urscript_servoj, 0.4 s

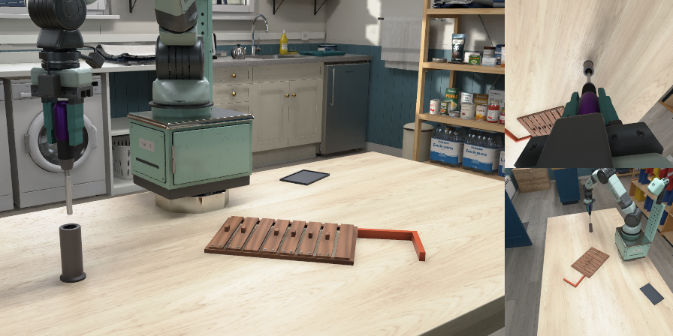R joints 35 34 -29 98 20 52 -16, 281 -441 1031, -1 0 -100, -83 -56 1, 35. Camera 1345 -839 1243, -77 59 -24, 61 79 1
servoj([0.6143, 0.6015, -0.4993, 1.7088, 0.3489, 0.9160, -0.2750])
rq_move(161)

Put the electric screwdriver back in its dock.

servoj([0.6309, 0.6456, -0.4746, 1.7355, 0.3753, 0.8471, -0.2955])
rq_move(255)
